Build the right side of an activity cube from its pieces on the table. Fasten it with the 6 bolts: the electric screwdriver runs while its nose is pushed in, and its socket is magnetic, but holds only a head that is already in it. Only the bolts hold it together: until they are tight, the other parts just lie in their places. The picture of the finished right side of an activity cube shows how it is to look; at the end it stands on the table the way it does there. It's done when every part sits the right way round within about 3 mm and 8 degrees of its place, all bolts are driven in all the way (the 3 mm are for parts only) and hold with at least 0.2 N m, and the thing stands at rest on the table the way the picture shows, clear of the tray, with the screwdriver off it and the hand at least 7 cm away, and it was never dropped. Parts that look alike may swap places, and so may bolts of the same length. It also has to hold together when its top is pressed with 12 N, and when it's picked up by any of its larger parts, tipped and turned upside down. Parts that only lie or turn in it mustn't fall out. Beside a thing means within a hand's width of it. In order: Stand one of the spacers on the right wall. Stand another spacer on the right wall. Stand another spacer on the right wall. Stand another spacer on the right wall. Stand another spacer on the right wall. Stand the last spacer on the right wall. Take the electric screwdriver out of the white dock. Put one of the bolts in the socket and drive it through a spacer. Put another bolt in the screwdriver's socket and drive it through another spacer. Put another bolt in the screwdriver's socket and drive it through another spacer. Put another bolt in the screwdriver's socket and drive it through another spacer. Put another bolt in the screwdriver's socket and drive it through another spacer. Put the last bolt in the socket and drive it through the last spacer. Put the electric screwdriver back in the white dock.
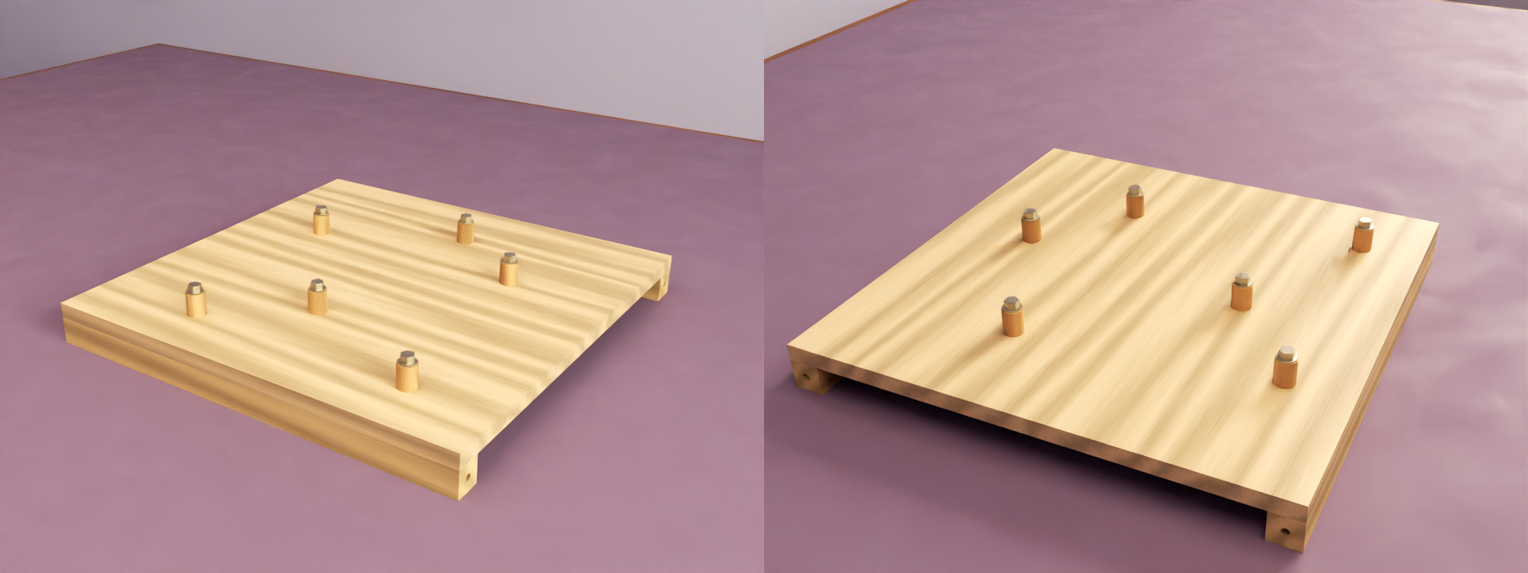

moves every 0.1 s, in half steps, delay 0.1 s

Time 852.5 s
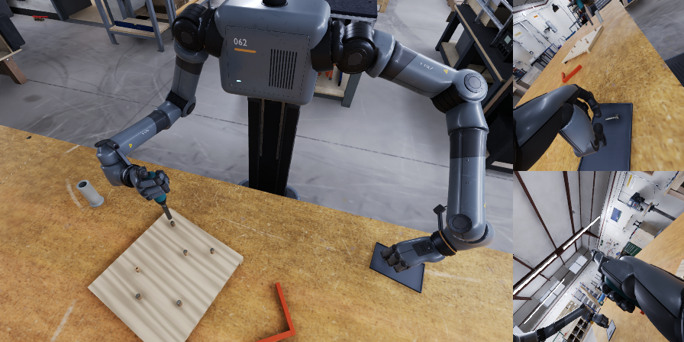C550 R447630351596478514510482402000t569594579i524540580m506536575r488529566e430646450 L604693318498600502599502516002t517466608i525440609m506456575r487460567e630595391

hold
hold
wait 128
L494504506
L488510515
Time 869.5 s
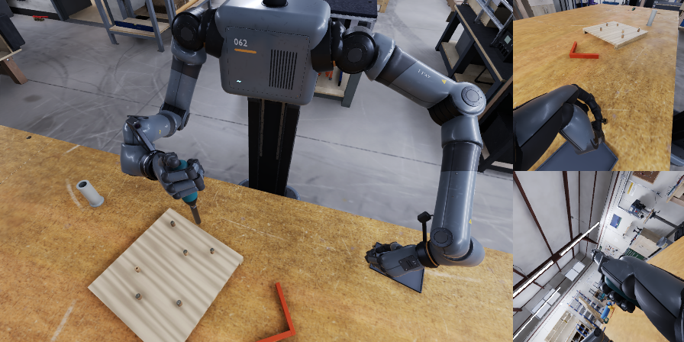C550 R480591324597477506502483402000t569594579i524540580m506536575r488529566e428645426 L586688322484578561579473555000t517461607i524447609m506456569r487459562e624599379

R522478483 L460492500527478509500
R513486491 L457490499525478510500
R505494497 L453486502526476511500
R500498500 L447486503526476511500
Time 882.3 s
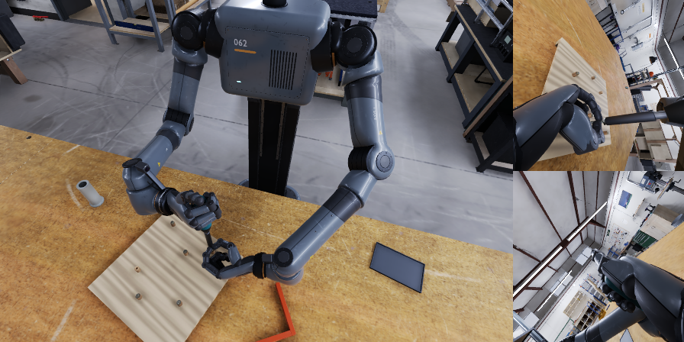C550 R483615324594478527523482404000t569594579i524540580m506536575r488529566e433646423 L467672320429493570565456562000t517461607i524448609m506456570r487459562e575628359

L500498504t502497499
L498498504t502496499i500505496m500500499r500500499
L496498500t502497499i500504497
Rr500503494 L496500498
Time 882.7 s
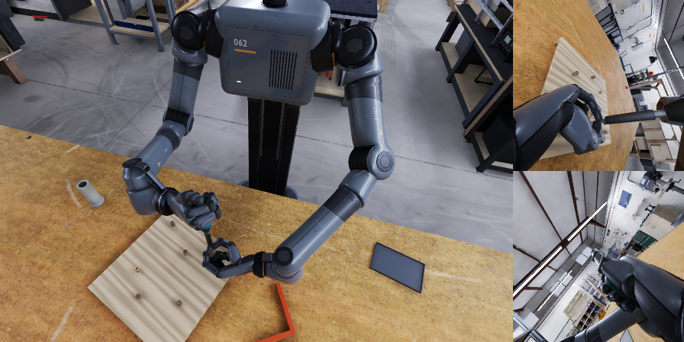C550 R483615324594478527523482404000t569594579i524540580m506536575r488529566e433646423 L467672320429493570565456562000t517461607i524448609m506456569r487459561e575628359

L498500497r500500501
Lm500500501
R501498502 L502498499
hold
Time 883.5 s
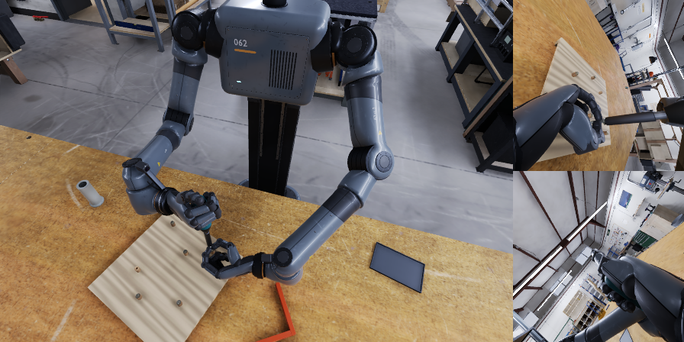C550 R483615324594478527523482404000t569594579i524540580m506536575r488529566e433646423 L466672320429493570565456562000t517461607i524448609m506456570r487459562e575628359

hold
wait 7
L501500502
L501502502
L501506502e498496497
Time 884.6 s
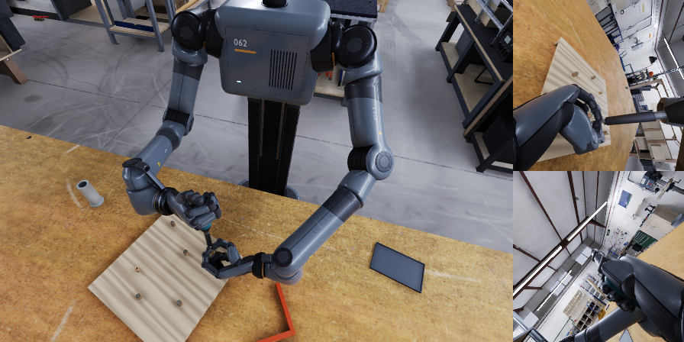C550 R483615324594478527523482404000t569594579i524540580m506536575r488529566e433646423 L466672320429493570565456562000t517461607i524448609m506456570r487459562e575628359

L501508502
hold
L501502502
hold
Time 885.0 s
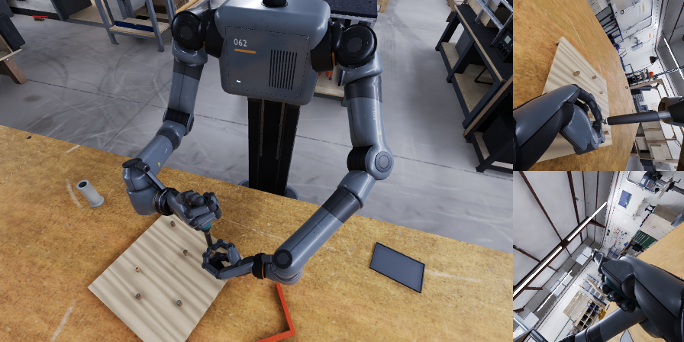C550 R483615324594478527523482404000t569594579i524540580m506536575r488529566e433645423 L467673320429493570565456562000t517461607i524448609m506456570r487459562e574628359

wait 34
L500498500501504497500
L500496500501506497500
L500496500502506499500
L501496502502504499500
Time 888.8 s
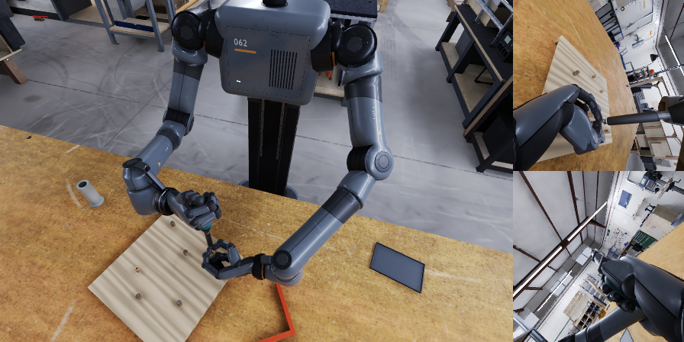C550 R483615324594478527523482404000t569594579i524540580m506536575r488529566e433645423 L467673320431494572566455560000t517461607i524448609m506456570r487459562e573627358

L500492500
L500494500
L500496500
hold
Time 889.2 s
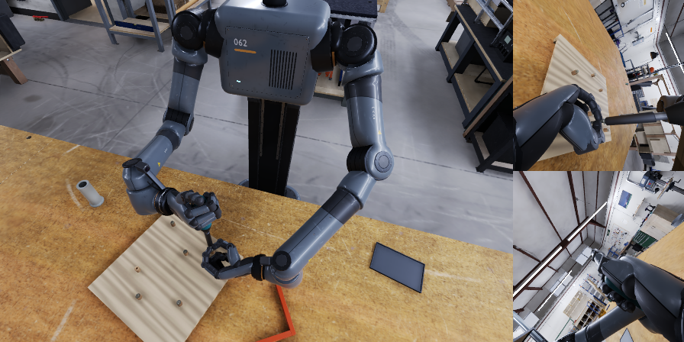C550 R483615324594478527523482404000t569594579i524540580m506536575r488529566e433645423 L467672320432494573567454559000t517461607i524447609m506456570r487459562e573626357

L503498501
hold
L502498503
L499500506
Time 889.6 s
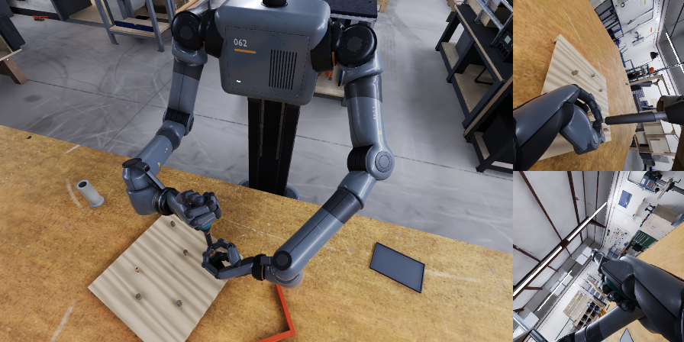C550 R483615324594478527523482404000t569594579i524540580m506536575r488529566e433645423 L467672320432494573567454559000t517461607i524447609m506456570r487459562e574626357

Rm500501494 L498500504
L497500499
hold
hold
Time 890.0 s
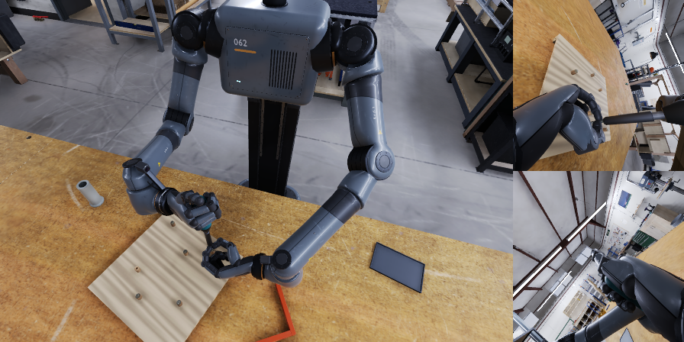C550 R483615324594478526523482404000t569594579i524540580m506535574r488529566e433645423 L467672320432494573567454559000t518461607i524447609m506456570r487459562e573626357

hold
L503500501500498500500
L503500501500490500500
L501498502500484500500
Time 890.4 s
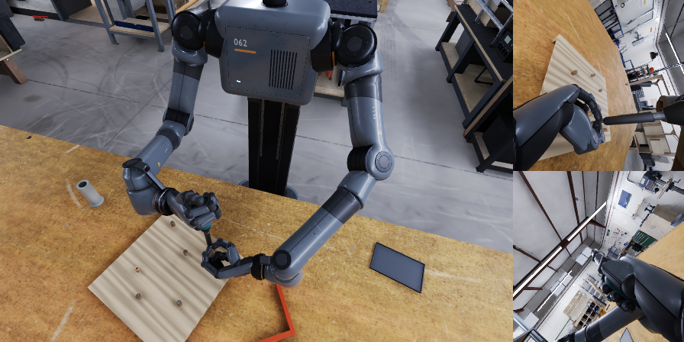C550 R483615324594478527523482404000t569594579i524540580m506535574r488529566e433645423 L467672320431494572566454560000t518461607i524447609m506456570r487459562e575627358

L502498503500482500500
L502500503500488500500t501498500
L499500503500502500500
L497500499500514500500
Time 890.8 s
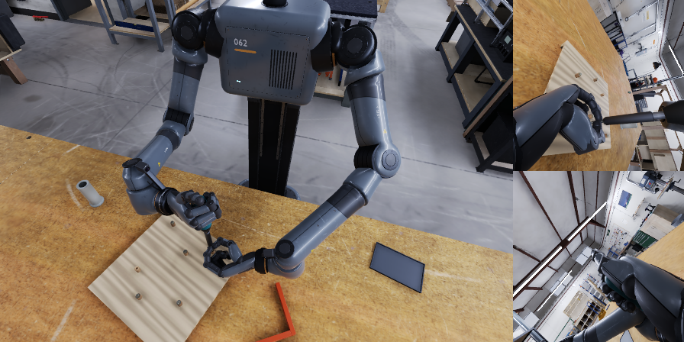C550 R483615324594478527523482404000t569594579i524540580m506535574r488529566e433646423 L467672320424494565560454566000t518461607i524447609m506456570r487459562e579627360

R500498500498500501500 L496500498500518500500
L499500498500518500500
L500498500500520500500
L500500500500520500500
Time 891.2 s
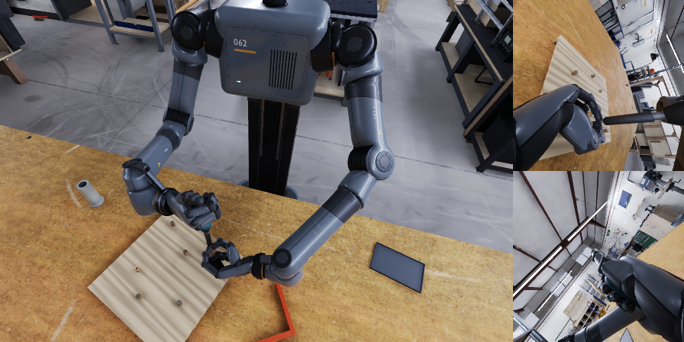C550 R483615324594478527523482404000t569594579i524540580m506535574r488529565e433646423 L467672320433494574568454557000t518462607i524447609m506456570r487459562e571626357

L497500499500518500500
L497500499499514498500t501497499
L498500501499508498500t501496499i500505497
R501498502 Li500506496m500500499r500500499
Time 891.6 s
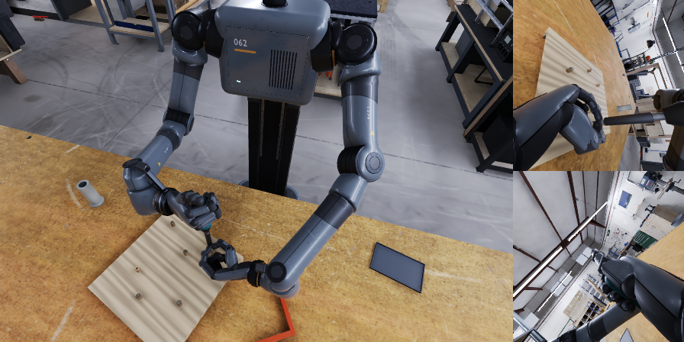C550 R483615324594478527523482404000t569594579i524540580m506535574r488529565e433646423 L467672320442494581574454549000t518462607i524447609m506456570r487459562e565624354

Lt501495498
Lt501494498m500500498r500500498
Lt501494497i500507495
Lt501493497i499508495m500500498
Li499508494r500499499
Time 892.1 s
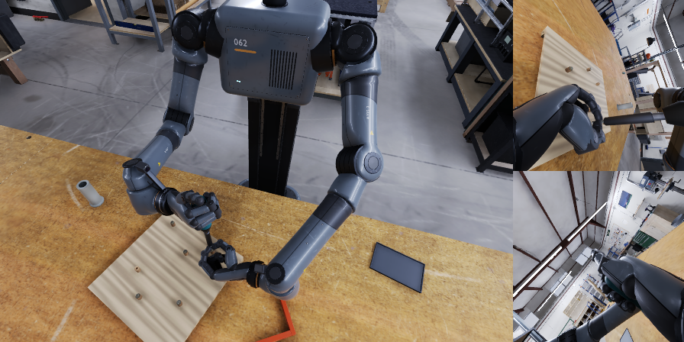C550 R483615324594478527523482404000t569594579i524540580m506535574r488529565e433646423 L467672320443494582574454549000t517461607i524448609m506456567r487459560e565624354

Lt502492497m500500498r500499498
Li499509493
Lt502491496i499510493m500499498r500500498
Lt502494498i500508495r500500499
Lt502498499i500505496m500500501r500500501
Li500504497m500501503r500501502
Lm500501503r500501503
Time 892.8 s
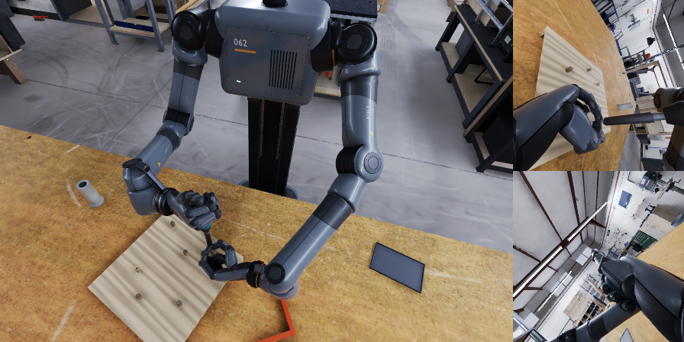C550 R483615324594478527523482404000t569594579i524540580m506535574r488529565e433646423 L467672320443494582574454549000t517461607i524448609m506455566r487458558e565624354

Lm500500503
Lt501497499m500500502r500500502
Lt501496499i500505496
hold
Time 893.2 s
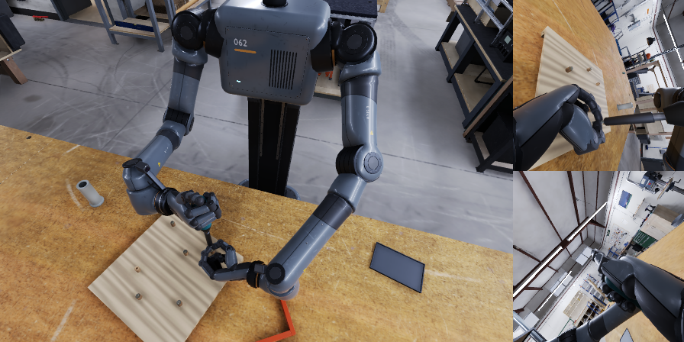C550 R483615324594478527523482404000t569594579i524540580m506535574r488529565e433646423 L467672320443494582574454549000t517461607i524448609m506456569r487459561e565624354

Lt501495499i499506496m500500499r500500499
Lt502494498m500500498
Li500507495r500500498
Lt502493497i500508494m500500498
Lr500499498
Lt502492497i499509494m500500498
Lt502492496i499510493
Lt502491496m500499498r500500499
Lt502492496i499509493
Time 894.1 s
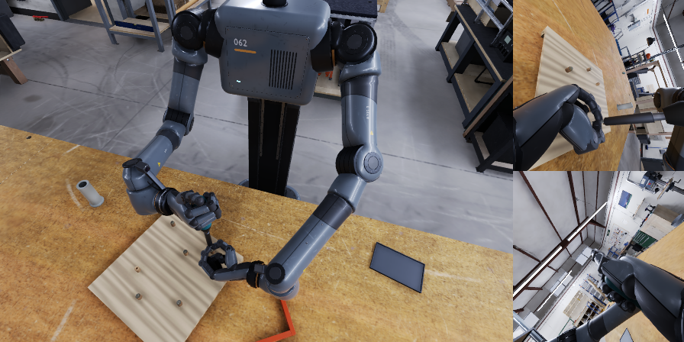C550 R483615324594478527523482404000t569594579i524540580m506535574r488529565e433646423 L467672320443494582574454549000t517461607i524448609m506455564r487458558e565624354

Lt502496498i500506495
Lt502498500i500504497m500501502r500500501
Lm500501504r500501503
hold
Rm500501494 Lt501497499m500500503r500501502
Lt501496499i499505496m500500501r500500501
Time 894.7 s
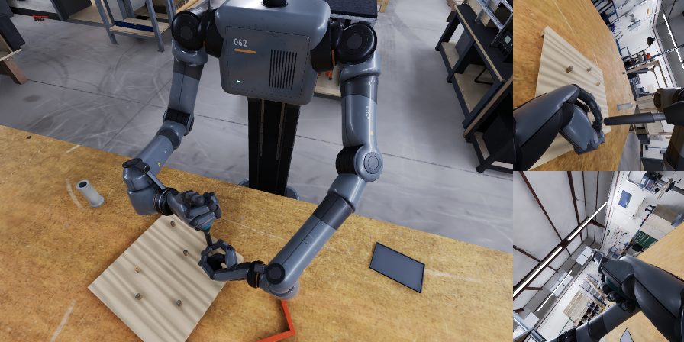C550 R483615324594478527523482404000t569594579i524540580m506535574r488529565e433646423 L467672320443494582574454549000t517461607i524447609m506456568r487459561e565624354

Li499506496
Lt502495498i500507495m500500499r500500499
Lt502494498
Lm500500498r500499499
Lt502493497i499508494r500499499
Li499509494m500500498r500499499
Lt502492496i499509493r500500499
Li499510493m500499498r500500498
Lt502491496
Lt502492497
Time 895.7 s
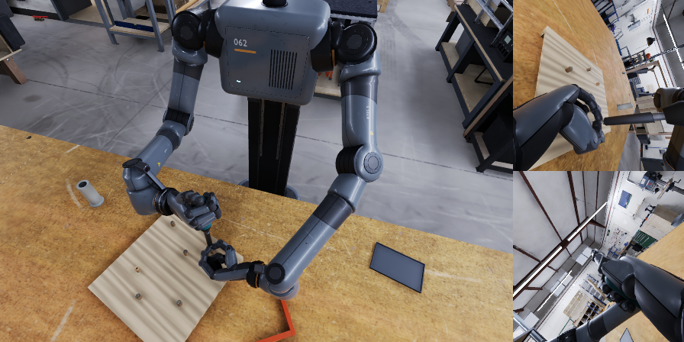C550 R483615324594478527523482404000t569594579i524540580m506535574r488529565e433646423 L467672320443494582574454549000t517461607i524448609m506455565r487458557e565624354

Lt502495498i499507495
Lt502498500i500504497m500501501r500500501
Rr500503494 Lm500501503r500501503
Lm500501504
Lt502497499i500505496r500500503
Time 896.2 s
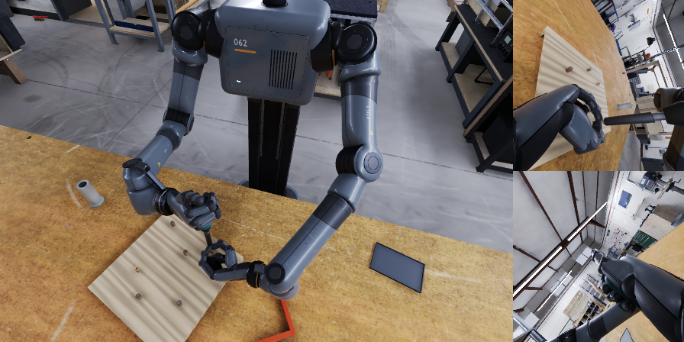C550 R483615324594478527523482404000t569594579i524540580m506535574r488528565e433646423 L467672320443494582574454549000t517461607i524447609m506456567r487459560e565624354

Li500506496r500500501
Lt502496498
Lt502495498i500507495m500500499r500500499
hold
Lt502494498i499508495m500499498
Lt502493497i499508494r500499499
Li499509494r500499498
Lt502492496i499509493m500500499
Li499510493m500500498
Lt503491496i499510492r500500499
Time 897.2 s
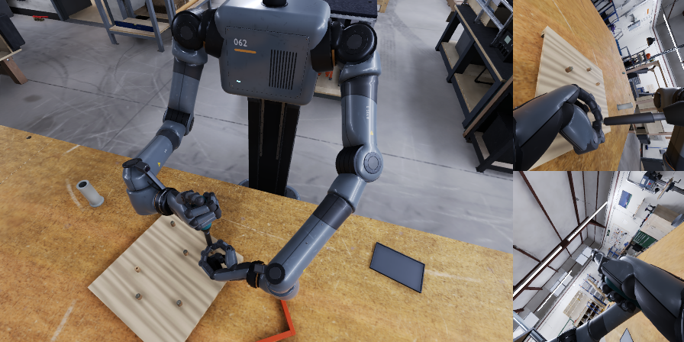C550 R483615324594478527523482404000t569594579i524540580m506535574r488528565e433646423 L467672320443494582574454549000t517461607i524448609m506455565r487458558e565624354

Lt502493498i499509494
Lt502496499i499506496
Lt502498500i500505497m500500502r500501502
Lm500501503r500501503
Lm500501504r500501503
Lt502497499i500505496
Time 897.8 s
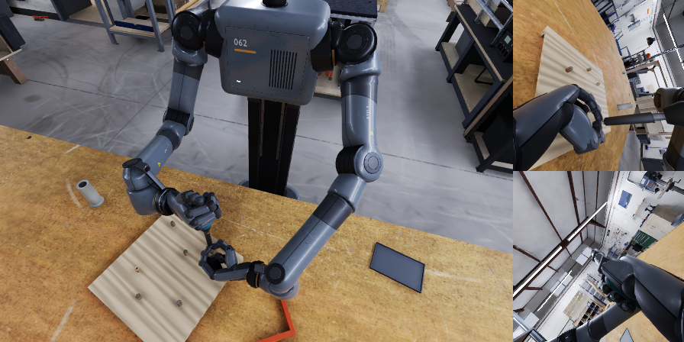C550 R483615324594478527523482404000t569594579i524540580m506535574r488528565e433646423 L467672320443494582574454549000t517461608i524447609m506456568r487459560e565624354

Lt502496498i500506495m500500501
Lt502495498
Lt502496499i500505497
Lt501499500i500502499
Lt500501500i500499500
Lt500502500
Lt500502500i500498500
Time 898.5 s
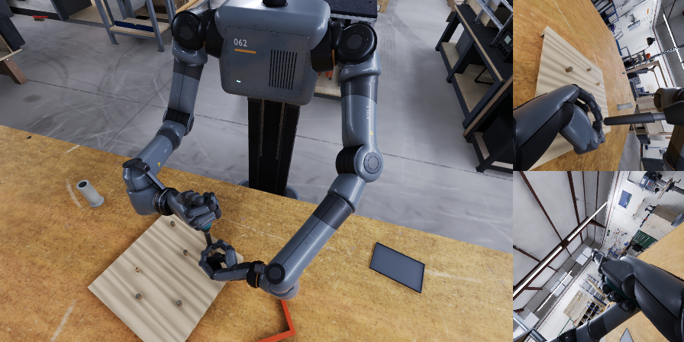C550 R483615324594478527523482404000t569594579i524540580m506535574r488528565e433646423 L467672320443494582574454549000t517462607i524447609m506456569r487459561e565624354

Lt500503500i500497500
Lt500505500i501493500m500500501r500500501
Lm500500503r500501503
Lt500502500i500497500m500500504r500501504
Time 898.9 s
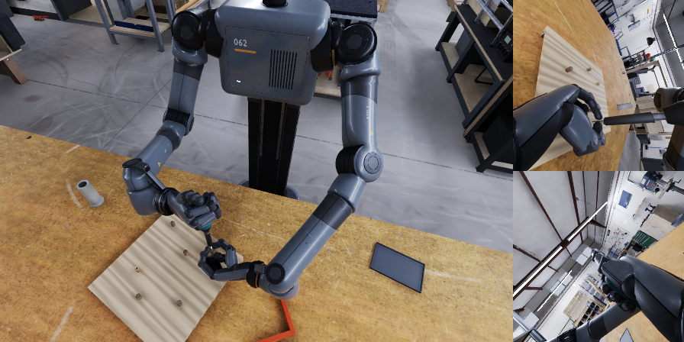C550 R483615324594478527523482404000t569594579i524540580m506535574r488528565e433646423 L467672320443494582574454549001t517466608i525442609m506456569r487459562e565624354

Lm500500504r500500504
Lt500502500i500498500m500500503
L500502500t500505500i500495500
L502504499r500500501
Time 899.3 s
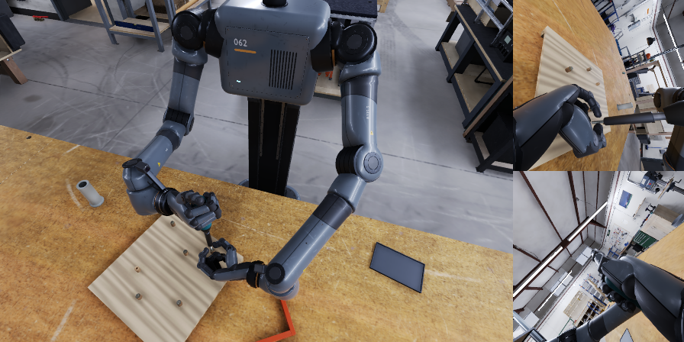C550 R483615324594478527523482404000t569594579i524540580m506535574r488528565e433646423 L467672320443494582574454549004t517468607i525439609m506457574r487459566e564624354

L508504487
L519504474
L525504462500494500500
R498498501 L528504458500486500500
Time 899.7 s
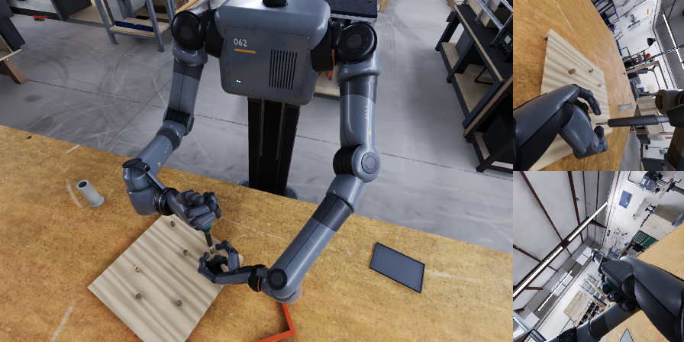C550 R483615324594478527523482404000t569594579i524540580m506535574r488528565e433646423 L469673316442494581574454549010t517472607i526435609m506456574r487460567e561623353

R490498499 L523498469500476500500e545504507
R482498498 L517490482500468500500
R475500497 L514476489500466500500
R467502497498502501500 L512462490501468502500
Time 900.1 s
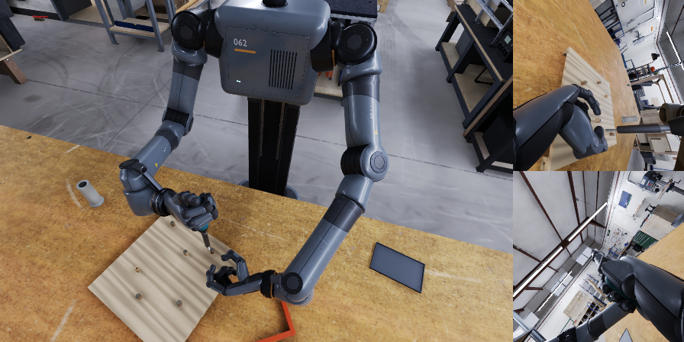C550 R480615323594478527523482404000t569594579i524540580m506535574r488528565e432645422 L473672309428494569563454562010t517472607i526435609m506456574r487460567e575624356

R458504494 L511460491501476502500
R450504489501502502500 L506464491500486500500
R445504488501504502500 L503478493
R439504487498506501500
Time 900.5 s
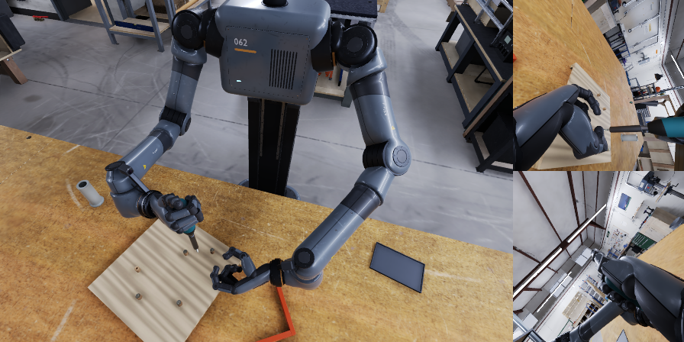C550 R470616322594478525521482404000t569594579i524540580m506535574r488528565e429643421 L475664307418494557553454571010t517472607i526435609m506456574r487460567e584623358

R435508487498506501500
R429508486500506500500
R428510485500508500500m500501494
R429510486498508501500
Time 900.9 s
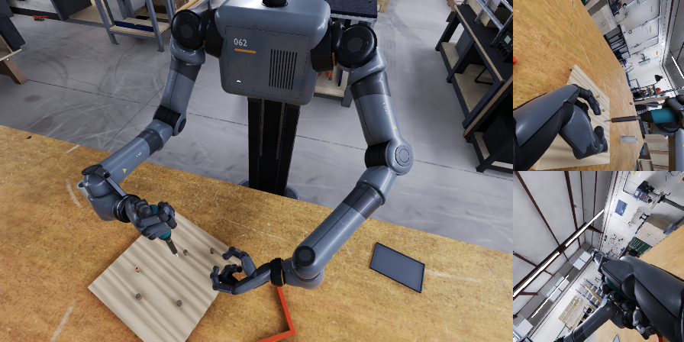C550 R455618318595477520516482403000t569594579i524540579m506535574r488528565e425641418 L475664306418494557553454571010t517472607i526435609m506456574r487460567e584623358

R430508488498510501500
R434506490500510500500
R441510490501510502500
R447510489499510503500i500499495
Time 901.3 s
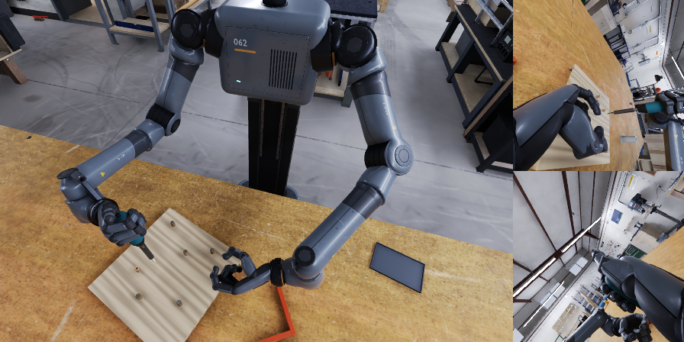C550 R440620315596477513509482402000t569594579i524540579m506535574r488528565e422638416 L475664306418494557553454571010t517472607i526435609m506456574r487460567e584623358

R456512491498510501500
R464514492500510500500
R472514494501510502500
R481514496499508503500
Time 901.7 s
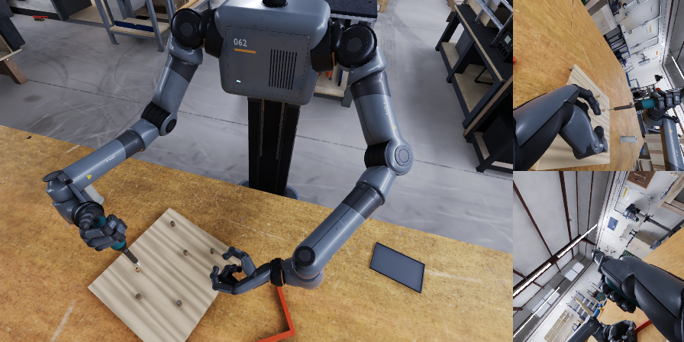C550 R431624313597477506501482402000t569594579i524539579m506535574r488528565e420637415 L475664306418494557553454571010t517472607i526435609m506456574r487460567e584623358

R489514498498506501500
R496512498500504500500
hold
hold
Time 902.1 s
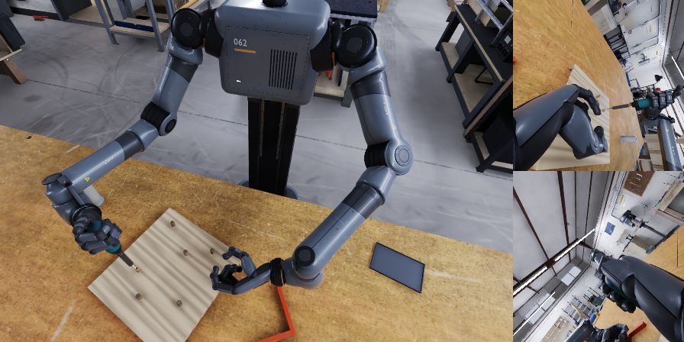C550 R429627312597477502498482402000t569594579i524539579m506535574r488528565e421637414 L475664306418494557553454571010t517472607i526435609m506456574r487460567e584623358

hold
hold
hold
R500498500
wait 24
R501500502
R502504503
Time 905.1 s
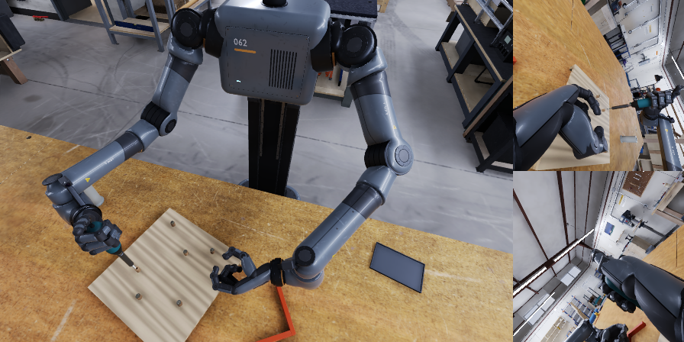C550 R429627312597477502498482402000t569594579i524539579m506535574r488528565e421637414 L475664306418494557553454571010t517472607i526435609m506456574r487460567e584623358

R502506503
R500506504
R499506503
hold
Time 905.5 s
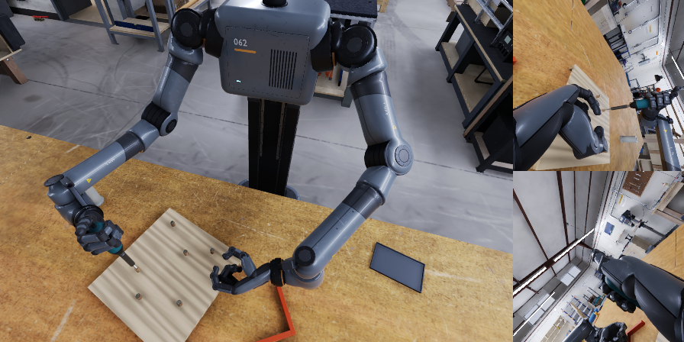C550 R429629312597477502498482402000t569594579i524539579m506535574r488528565e421637414 L475664306418494557553454571010t517472607i526435609m506456574r487460567e584623358

R500500500
hold
hold
hold
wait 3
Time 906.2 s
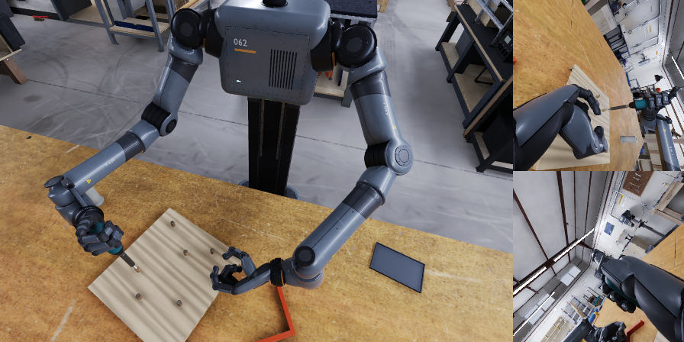C550 R429629312597477502498482402000t569594579i524539579m506535574r488528565e421637414 L475664306418494557553454571010t517472607i526435609m506456574r487460567e584623358

hold
hold
hold
hold
Rm500501494
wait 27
R503496501
Re493498504
hold
hold
hold
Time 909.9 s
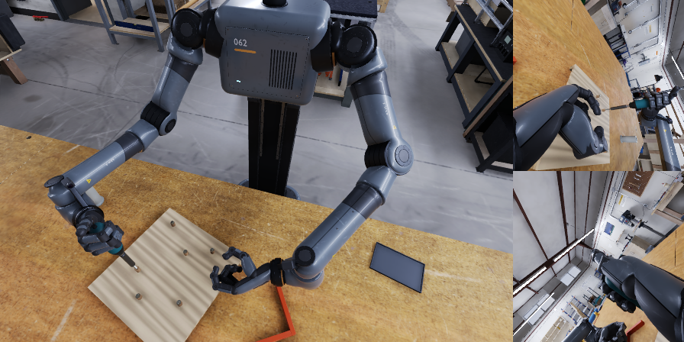C550 R429629312597477502498482402000t569594579i524539579m506535574r488528565e420637415 L475664306418494557553454571010t517472607i526435609m506456574r487460567e584623358

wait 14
R501500502
R501504502
R501508502
R501506502
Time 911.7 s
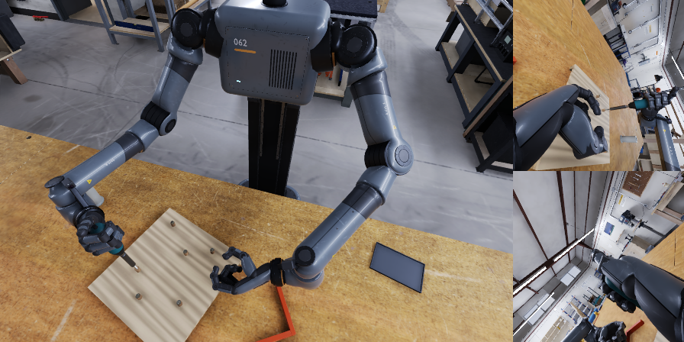C550 R429630312597477502498482402000t569594579i524539579m506535574r488528565e420637415 L475664306418494557553454571010t517472607i526435609m506456574r487460567e584623358

R500504500
R500504500
R501504502
R500506504
